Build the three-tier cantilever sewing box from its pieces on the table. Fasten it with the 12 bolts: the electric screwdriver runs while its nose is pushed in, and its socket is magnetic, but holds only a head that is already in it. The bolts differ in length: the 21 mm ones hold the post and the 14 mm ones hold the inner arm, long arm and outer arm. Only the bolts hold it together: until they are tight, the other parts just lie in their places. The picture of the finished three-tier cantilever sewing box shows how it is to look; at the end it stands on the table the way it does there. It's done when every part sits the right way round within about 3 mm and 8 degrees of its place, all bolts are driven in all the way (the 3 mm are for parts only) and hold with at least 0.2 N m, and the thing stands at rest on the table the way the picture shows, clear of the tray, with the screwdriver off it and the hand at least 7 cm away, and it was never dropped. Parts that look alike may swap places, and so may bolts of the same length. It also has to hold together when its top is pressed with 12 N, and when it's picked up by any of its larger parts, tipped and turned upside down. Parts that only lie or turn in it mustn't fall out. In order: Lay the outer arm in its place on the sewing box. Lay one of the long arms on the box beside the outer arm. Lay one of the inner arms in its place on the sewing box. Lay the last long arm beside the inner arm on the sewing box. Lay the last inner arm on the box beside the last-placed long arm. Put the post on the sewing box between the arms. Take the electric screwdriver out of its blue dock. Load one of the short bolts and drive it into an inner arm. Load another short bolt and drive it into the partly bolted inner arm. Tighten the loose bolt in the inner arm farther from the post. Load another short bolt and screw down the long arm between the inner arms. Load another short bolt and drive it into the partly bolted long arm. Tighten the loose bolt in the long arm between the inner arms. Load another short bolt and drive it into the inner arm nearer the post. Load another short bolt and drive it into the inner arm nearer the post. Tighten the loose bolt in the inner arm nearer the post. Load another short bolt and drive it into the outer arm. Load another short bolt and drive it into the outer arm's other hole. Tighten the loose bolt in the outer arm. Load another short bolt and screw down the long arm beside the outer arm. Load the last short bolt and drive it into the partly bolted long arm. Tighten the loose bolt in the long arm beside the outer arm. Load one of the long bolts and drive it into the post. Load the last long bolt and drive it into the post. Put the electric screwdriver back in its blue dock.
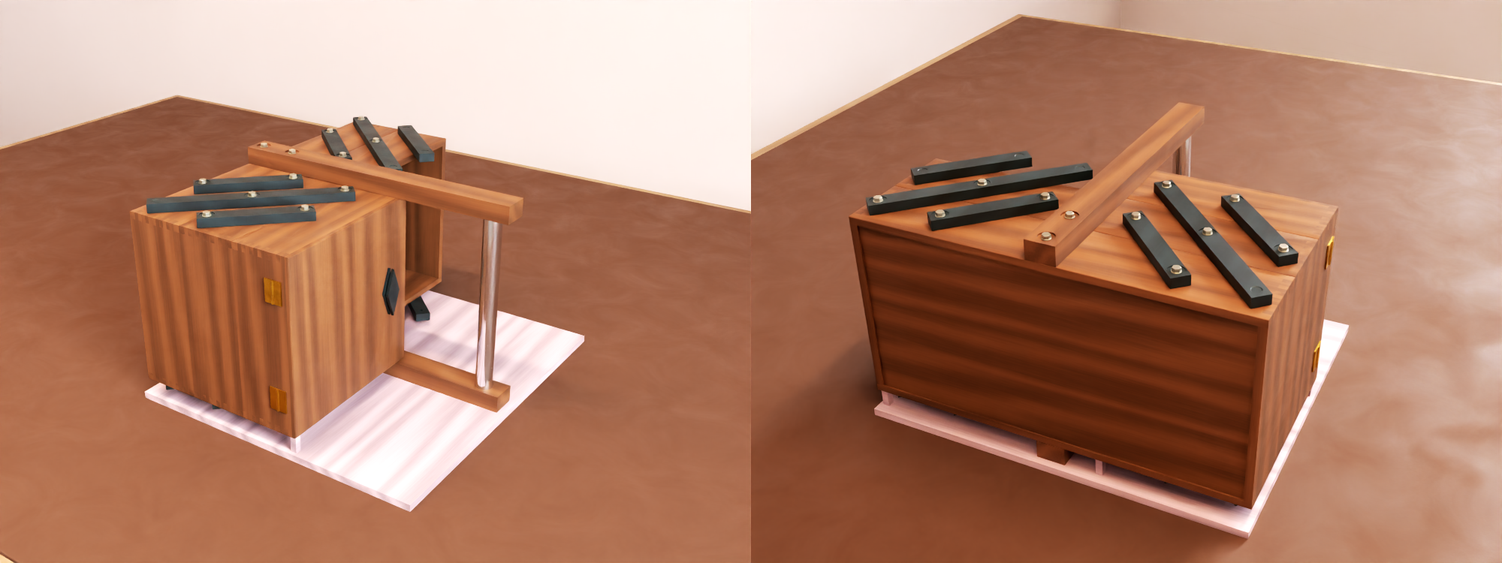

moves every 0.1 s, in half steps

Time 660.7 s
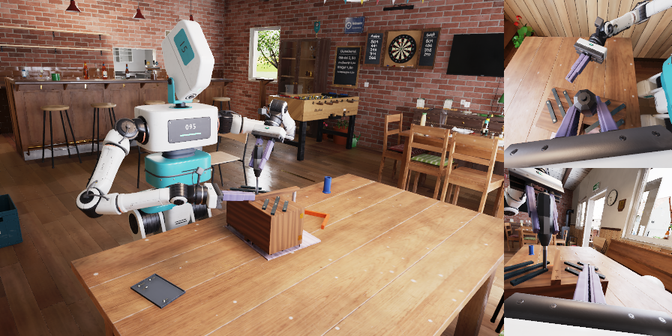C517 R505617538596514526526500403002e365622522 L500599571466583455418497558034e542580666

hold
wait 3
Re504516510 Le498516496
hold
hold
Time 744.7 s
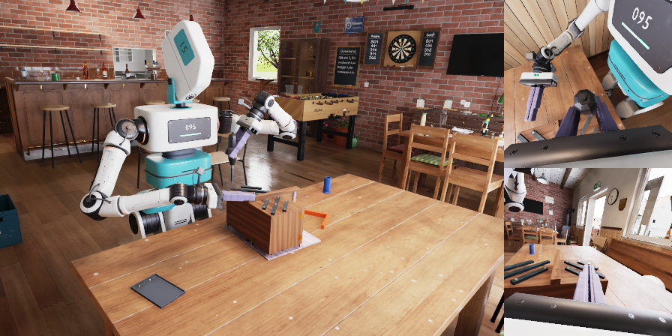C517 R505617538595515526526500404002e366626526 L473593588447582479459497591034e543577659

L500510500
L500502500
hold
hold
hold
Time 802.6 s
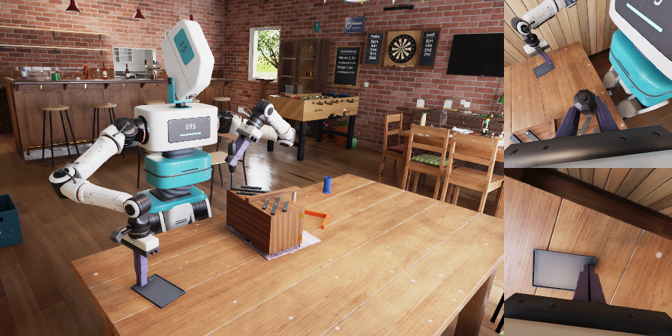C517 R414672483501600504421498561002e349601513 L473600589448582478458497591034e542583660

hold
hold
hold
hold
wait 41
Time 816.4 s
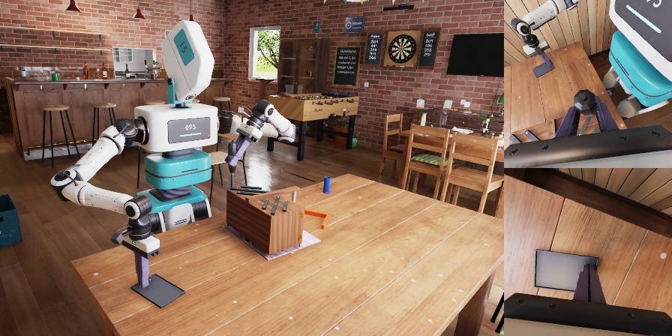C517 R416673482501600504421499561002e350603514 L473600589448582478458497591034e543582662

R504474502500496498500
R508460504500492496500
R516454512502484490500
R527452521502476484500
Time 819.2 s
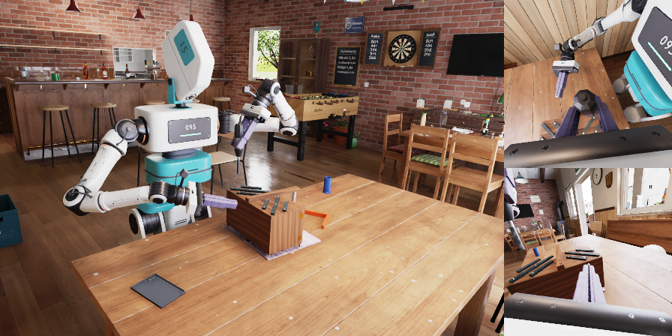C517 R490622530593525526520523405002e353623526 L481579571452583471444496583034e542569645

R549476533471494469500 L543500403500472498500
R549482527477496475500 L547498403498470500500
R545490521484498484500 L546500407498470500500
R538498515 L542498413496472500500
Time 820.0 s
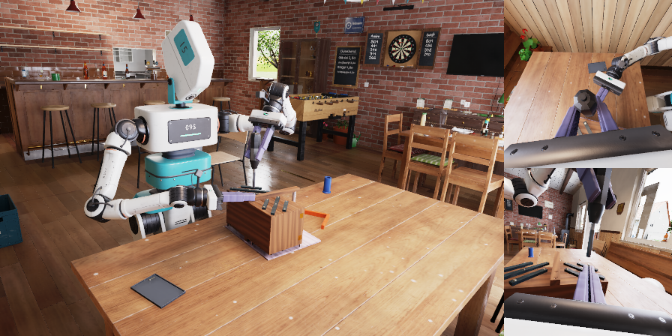C517 R505617538596510526526501403002e367631531 L496580536464582456419497559034e537565630

hold
L500500500
hold
hold
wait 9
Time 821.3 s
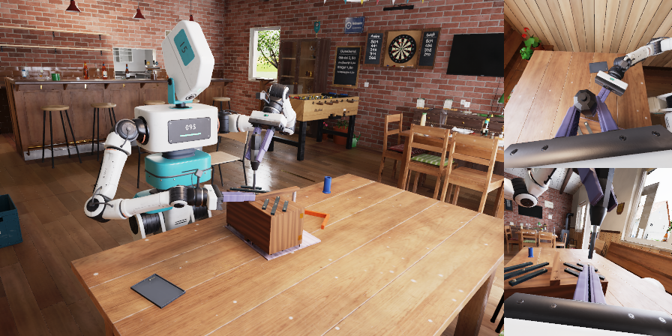C517 R505617538596511526526501403002e366631531 L496581536465583456419497558034e537565630

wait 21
L500500502
L500506502
L500512500
L502514500
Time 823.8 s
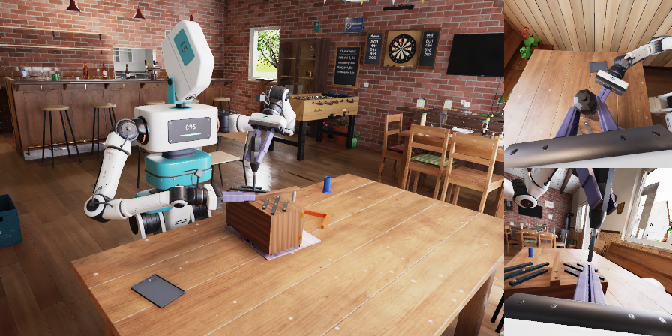C517 R505617538596511526526501403002e366631531 L496583536465583456419497558034e538566630

L500514500
L500510502
L500508502
L500510502
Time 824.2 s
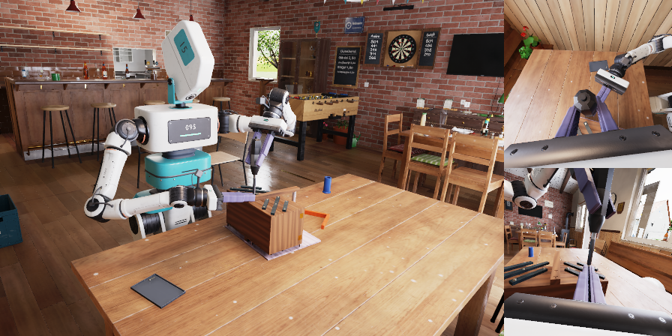C517 R505618538596511526526501403002e366631531 L497586536465582455419497558034e538568631

L500510500
L500508500
hold
hold
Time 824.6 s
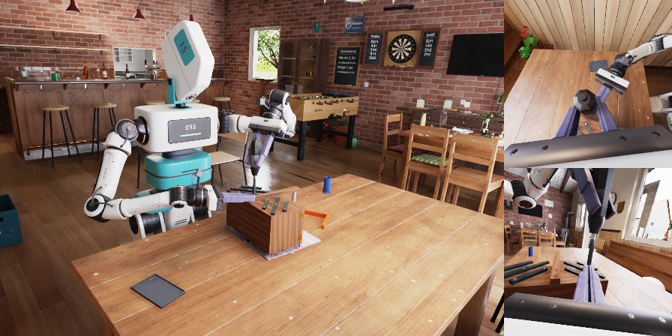C517 R505618537596512526526501403002e366631531 L497586536465582455419497558034e538568631

hold
L500502500
L500500500
L500498500
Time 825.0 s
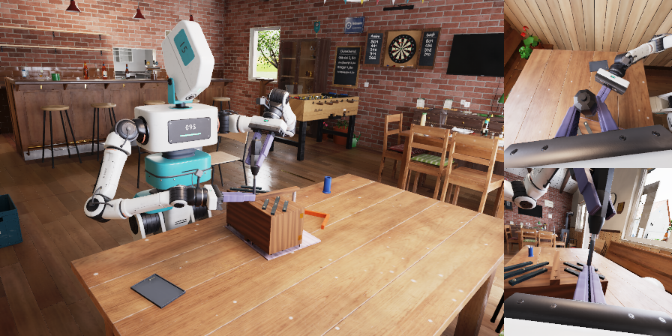C517 R505617537596511526526501403002e366630531 L497586536465582456419497558034e538568631

R500496502 L500498502
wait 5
R500498500
hold
hold
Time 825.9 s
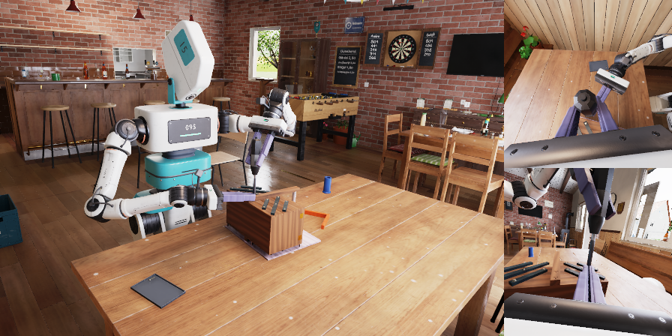C517 R505617538596511526526501403002e367631531 L497586536465582456419497558034e538568631

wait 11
R500498500500500500514
R500498500500500500510
hold
hold
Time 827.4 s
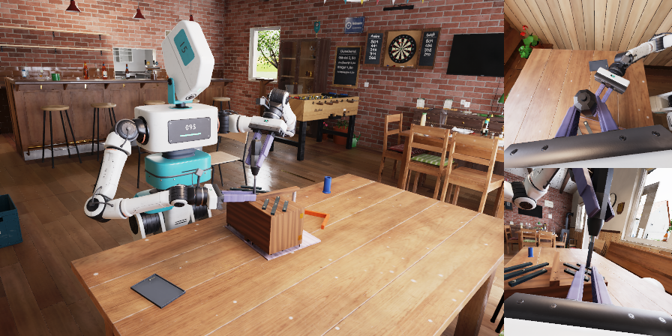C517 R505617537596511526526501403016e367630530 L497586536465583456419497558034e538568631

hold
R496504500
R492504500
R478502495 L500494500
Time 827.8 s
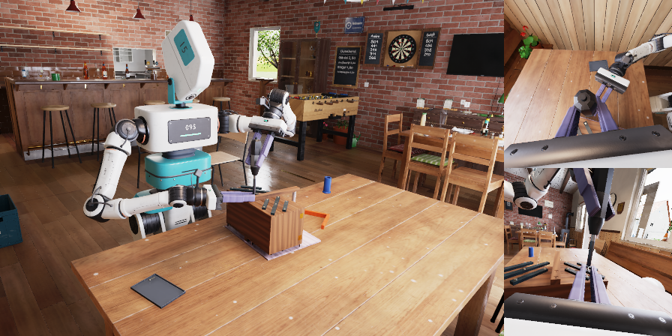C517 R504617537596511526526501403012e366630531 L497586536465583456419496558034e538568631

R464498489 L500494500
R448500483506500504500 L496492506
R439506480512500512503 L496490512
R441514476519502523500 L495490530
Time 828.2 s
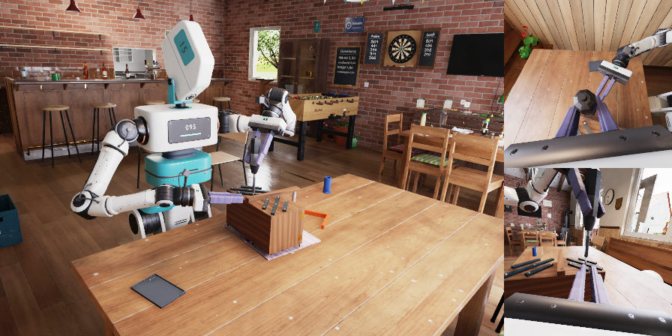C517 R492618533595516526525508404012e356627530 L496585538465583456419497558034e538568632

R447524473527504531500 L493492548
R453530471533506537495 L490502560
R455534471537508543500 L488516566500502502500
R457536469539512545500 L489522556
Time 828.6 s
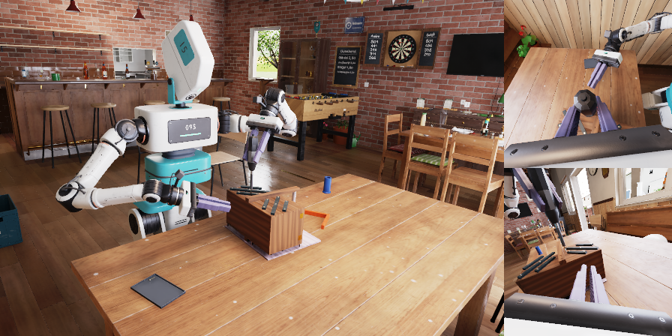C517 R481626527589536528513539409009e347617524 L494587551465582455419497558034e541570642

R457536469539514545500 L491522540
R455536469537518547500 L493518522
R453536471535520547500 L498516508500500500500
R453534469533524545500 L500508502
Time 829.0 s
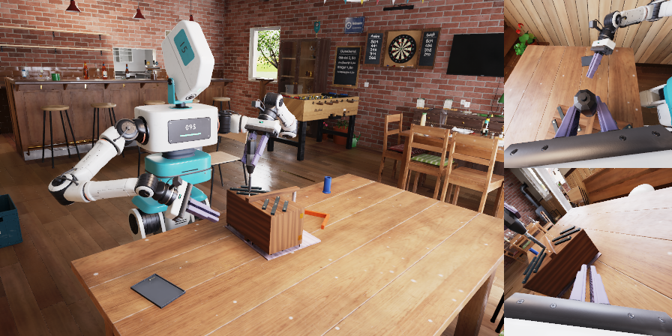C517 R471634520577557529483562423009e345609519 L493591555465582455419497558034e542573648

R455536469531526545500 L500502502
R453536469529528545500
R453534469527530545500
R451532469523534545500
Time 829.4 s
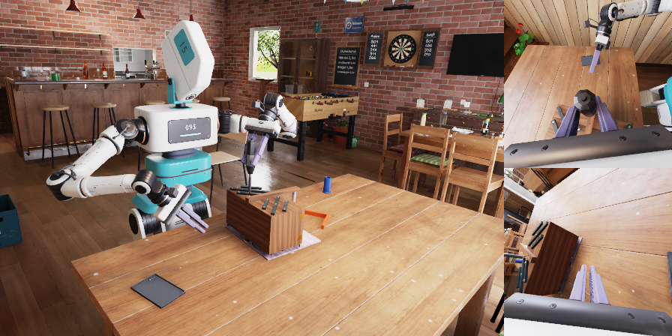C517 R460642514561574528447564445009e345603516 L493591555465582455419497558034e542573648

R451532469521536547500
R451532469519538545500
R453534469519538543500
R451532467515540542500
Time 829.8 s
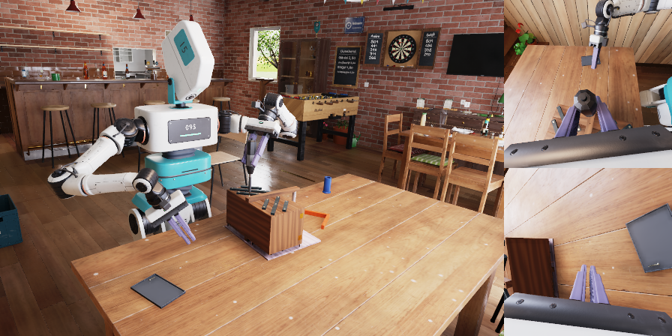C517 R448649507541588525416547474009e348600513 L493591555465582455419497558034e542573648

R449530467511542542500
R449532467507544542500
R451532467505544542500
R453530467503546540500
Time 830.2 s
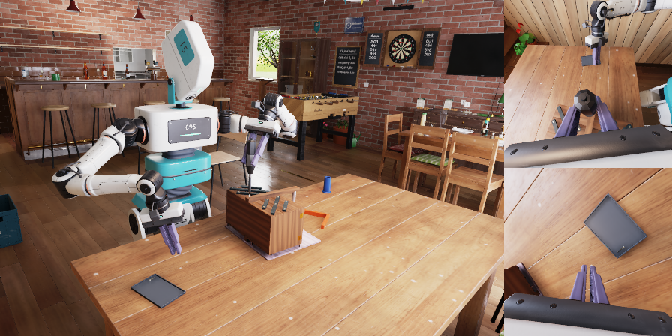C517 R437656500519596520402518507009e353599511 L493591555465582455419497558034e542573648

R451530465501546540500
R449530465497546538500
R451528469493546536500
R457526473491540532500
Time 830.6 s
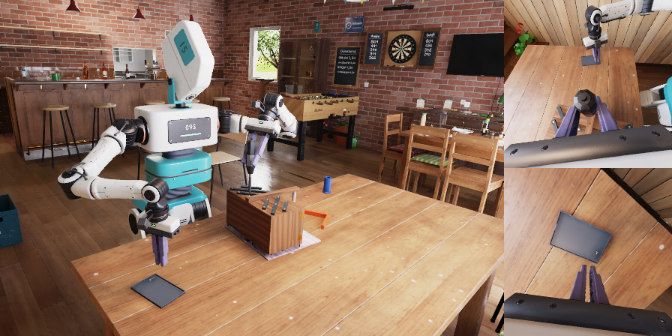C517 R426662494498599514409492540009e358599510 L493591555465582455419497558034e542573648

R467524477493532526500
R478520485496522518500
R488514494496512510500
R494508496
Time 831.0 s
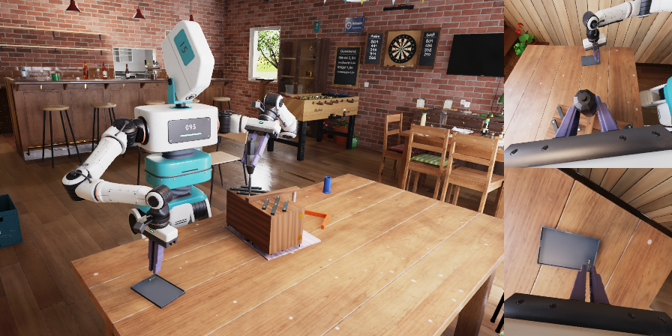C517 R422665491489599512417484554009e362600510 L493591555465582455419497558034e542573648

R496504498500500502500
R498500500
L500498500
hold
R500500500
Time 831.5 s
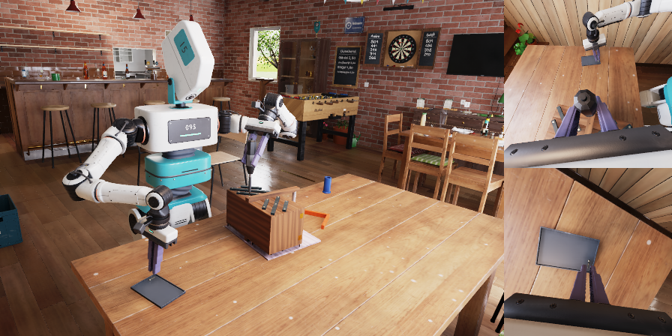C517 R422665491488599512417484553009e362600510 L493591555465582455419497558034e542573648

hold
hold
hold
hold
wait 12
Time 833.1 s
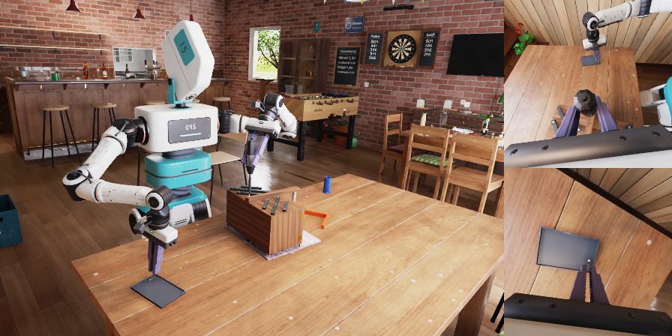C517 R422665491488599512417484553009e362601510 L493591555465582455419497558034e542573648

hold
hold
hold
hold
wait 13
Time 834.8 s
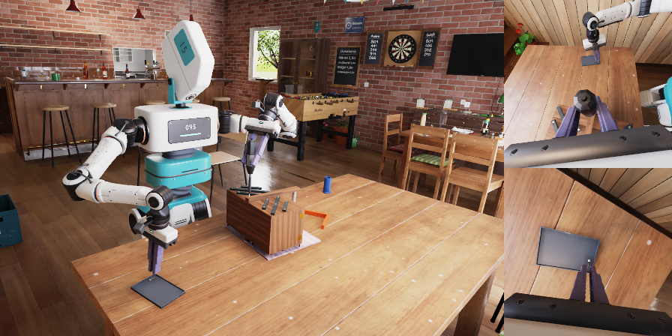C517 R422665491488599512417484553009e362600510 L493591555465582455419497558034e542573648

hold
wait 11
R500502500
R498510502 L500502502
R496520504500502502500 L500504502
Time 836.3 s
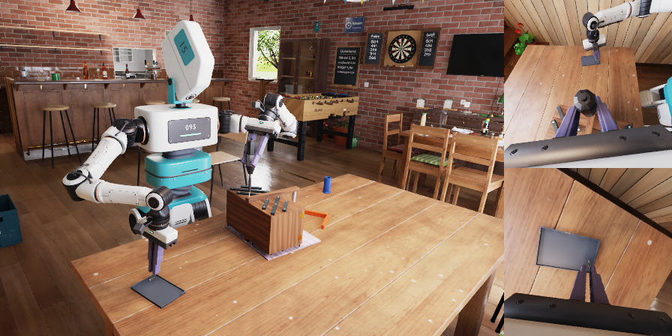C517 R422666491488599512417484553009e362601510 L493591555465582455419497558034e542573648

R496526504 L500506502
R496526502 L500508502
R498520502 L500506502
R498512502500500500503 L500502500
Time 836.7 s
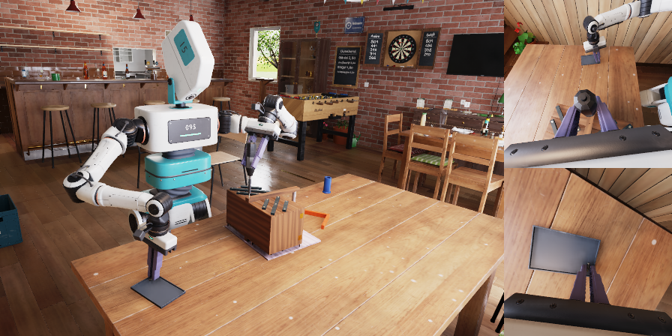C517 R421671492487598512418483554009e362603510 L493593555464582455419497558034e543574649

R500506500500500500503
R500502500500500500503
hold
R500500500500500500496
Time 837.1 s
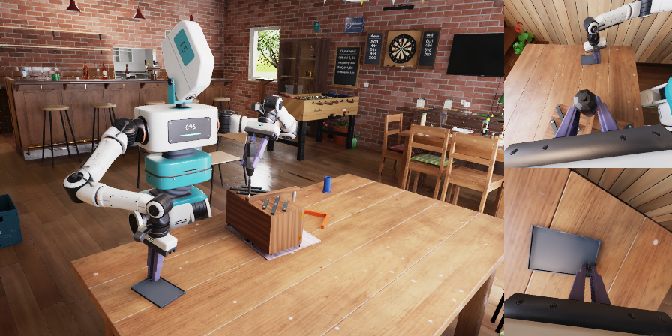C517 R421672492487598512418483554012e362603511 L493593555465582455419497558034e543574649

hold
hold
R502500498
R504500498
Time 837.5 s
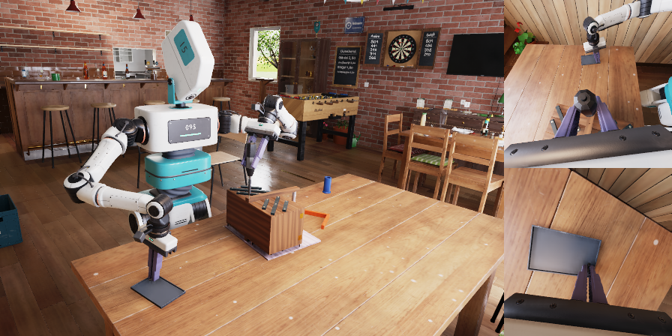C517 R421672491487598512418483554005e362603511 L493593555465582455419497558034e543574649

R504500498498502496500
R504500498494504490500
R502502498488508486500
R500504498488508484500
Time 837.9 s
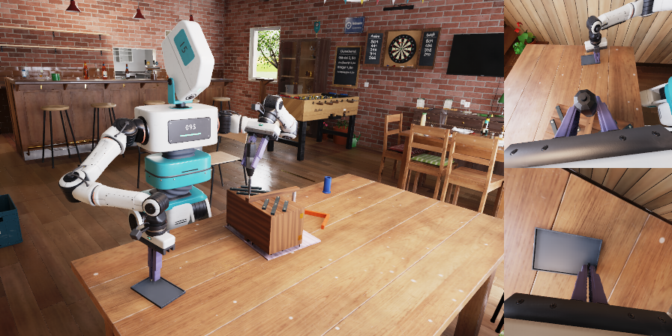C517 R422673491495600507419492558005e358603511 L493593555464582455419497558034e543574649

R500504500490506486500
R500504500494504490500
hold
R500504500500502498495
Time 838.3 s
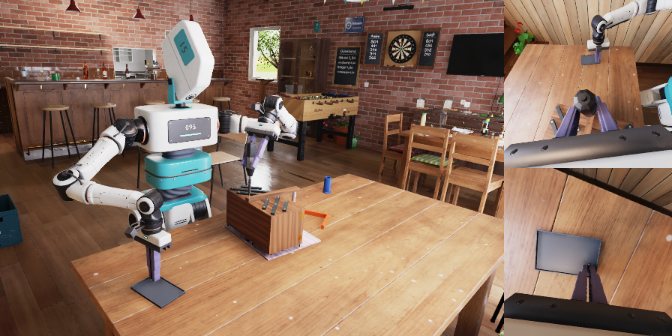C517 R422673491502600503420500560005e352602513 L493593555465582455419497558034e543574649

R500504500500500500500
hold
hold
hold
hold
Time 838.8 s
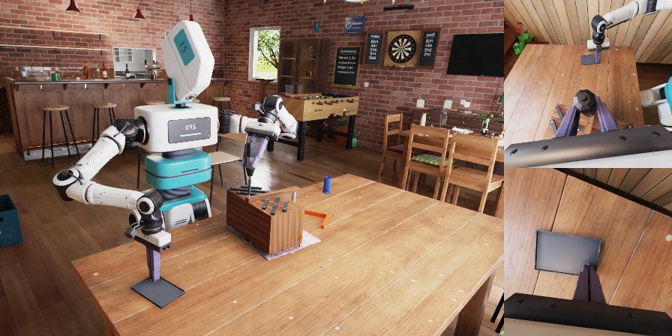C517 R422673491502600503420499560002e352602513 L493593555465582455419497558034e543574649

hold
hold
hold
hold
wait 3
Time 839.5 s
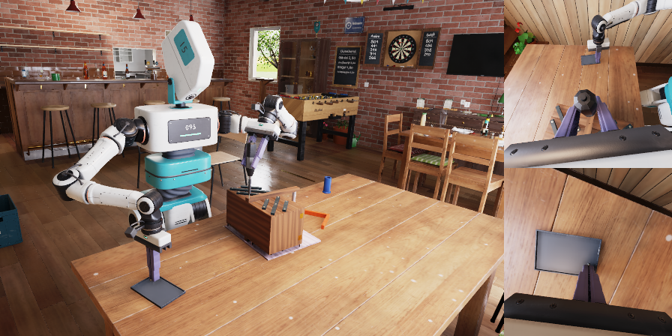C517 R422673491502600503420499560002e352602513 L493593555465582455419497558034e543574649

Re500514506 Le498508496
hold
hold
hold
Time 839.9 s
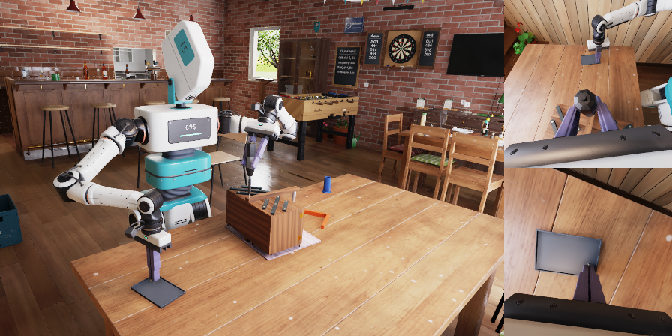C517 R422673491502600503420500560002e352604513 L493593555465582455419497558034e542575648

hold
hold
R500500500
R500492500 L500500500
R502476500 L500502502
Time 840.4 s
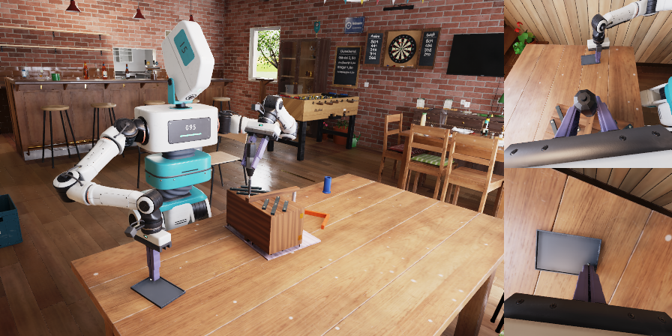C517 R422672491502600503420499560002e352604513 L493594555464582455419497558034e542575648

R504458500500498498500 L500506502
R508454506500490494500 L500506500
R518460512502480488500 L500506500
R526466517502474484500 L500504500
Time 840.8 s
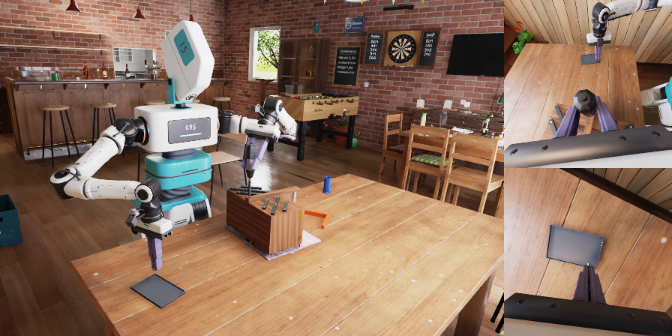C517 R425663493508600504414505552002e351601512 L493595555464582455419497558034e542576649

R529474521502470482500
R529482521502470482500 L502500500
R531484521501470480500 L502500500
R531482521499470480500 L500504500
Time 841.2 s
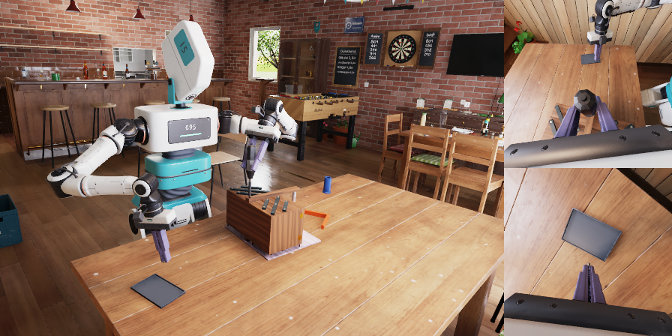C517 R432659497520598508406517531002e348600513 L493596555464582455419497558034e542577649

R529480521499470480500 L500506500
R530482519499470480500 L500508500
R529482521497470480500 L500510500
R531482521497470480500 L500510500
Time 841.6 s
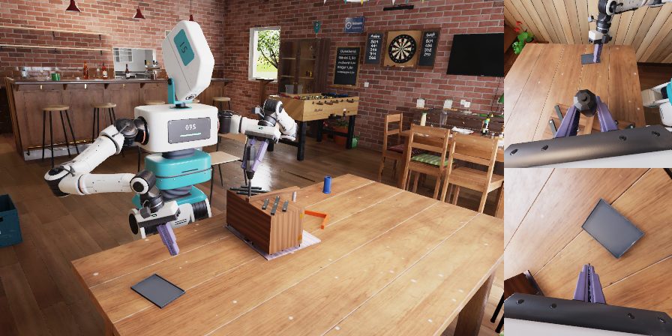C517 R438655501532594512405532508002e346599514 L493596555465582455419497558034e542577649

R532480519495470478500 L500510500
R530482519495472478500
R530482519493472478500
R531480521493472478500
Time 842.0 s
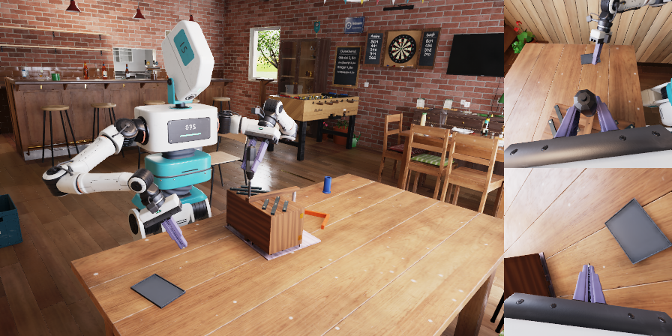C517 R445651505544588516413547486002e343599515 L493597555464582455419497558034e542577649

R531480521491474478500 L500508500
R530480519489474478500
R530480519489474478500
R530480519489474478500 L500508498
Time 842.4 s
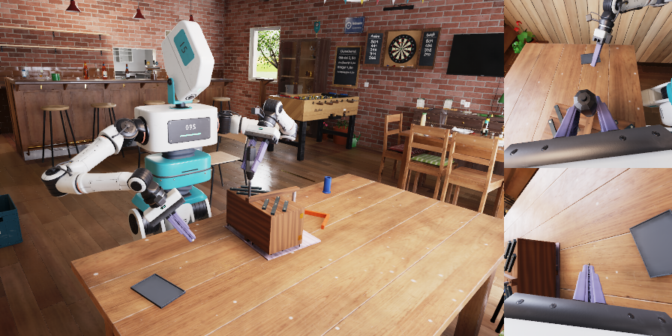C517 R452647509555581519426558465002e342600516 L493597555465582455419497558034e542577649

R530480519487476476500
R530480519487478476500
R530480519487478476500 L500508500
R529480521485478478500
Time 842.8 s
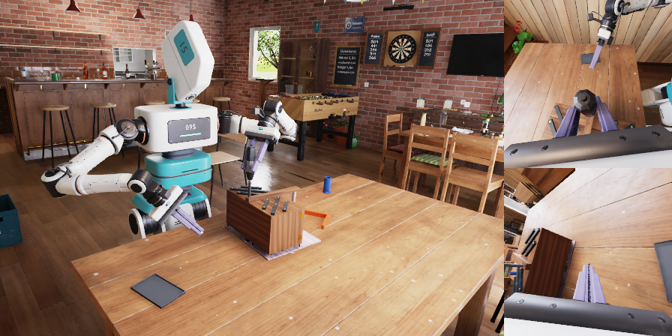C517 R459642513566572521445565447002e341601517 L493597555465582455419497558034e542577649

R529480521485478478500
R528480519485478476500 L500508498
R528478519483480476500
R528478519483482476500
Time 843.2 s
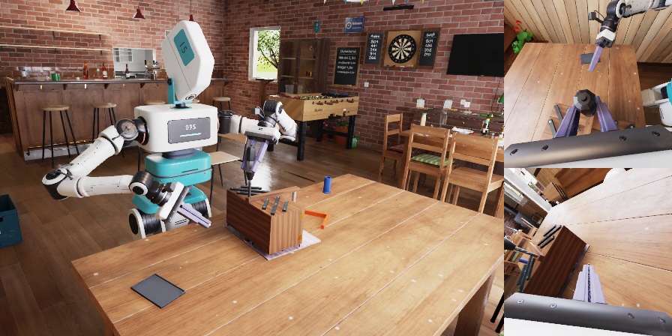C517 R465637517574563523466565432002e341604518 L493597555465582455419497558034e542577649

R530480519481482475500 L500508500
R528480519481484475500
R528480519481484475500 L500510498
R528480519481484475500
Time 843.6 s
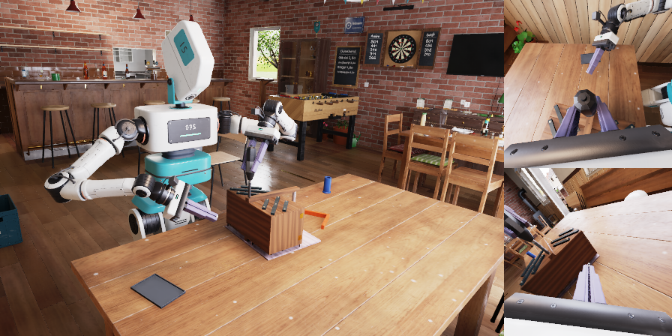C517 R472633521582552525488558419002e341607520 L493597555465582455419497558034e542577650

R528480517481486475500
R526478517481488475500
R526478519479488475500
R526480519479488475500
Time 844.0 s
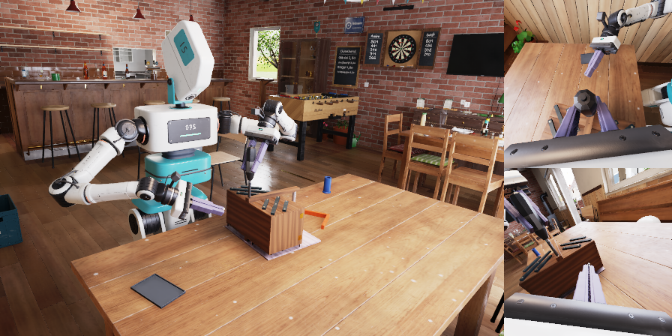C517 R478628525588540526506545411002e343612522 L493597555465582455419497558034e542577649

R526482519481490477500
R526480517479492477500
R526480517479492475500 L500510500
R524480517479492475500
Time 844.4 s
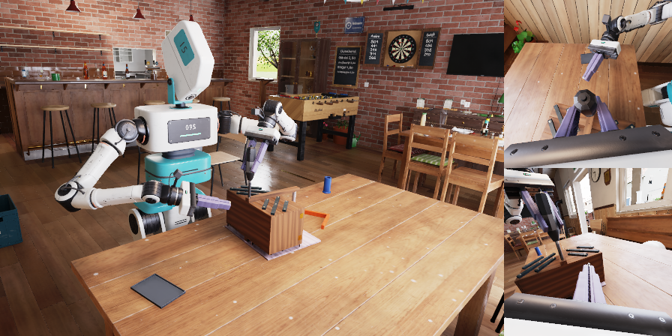C517 R484623529592528526518528406002e346617525 L493598555465582455419497558034e542577649

R524480515479494477500
R524482515479496477500
R524482517479496477500
R520482517481496479500
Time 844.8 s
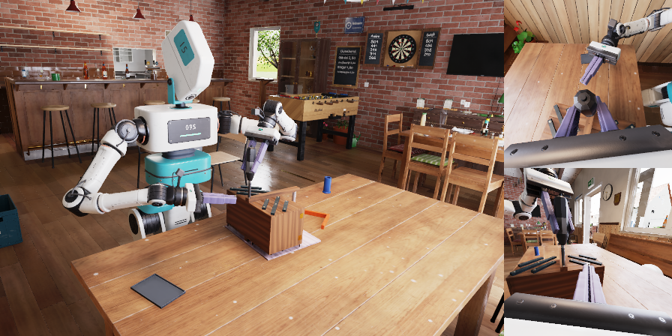C517 R489618532595516526525508404002e350624528 L493598555465582455419497558034e542578650

R516486512484498484500 L500510498
R512490506490498488500
hold
hold
